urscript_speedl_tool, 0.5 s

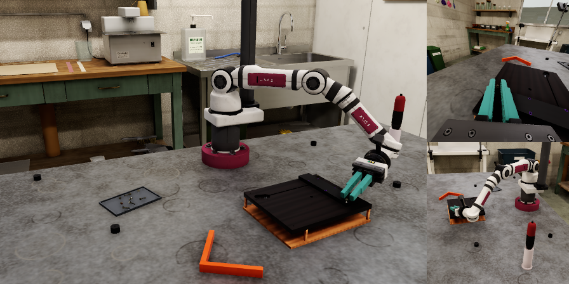R 340 457 876, -67 25 -70, -72 1 69, 12. Camera 537, 0 34 94, 100 0 0

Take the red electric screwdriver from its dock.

speedl(in_tool([0.022, 0.000, -0.006, 0.00, 0.00, 0.00]), a=5)
rq_move(216)
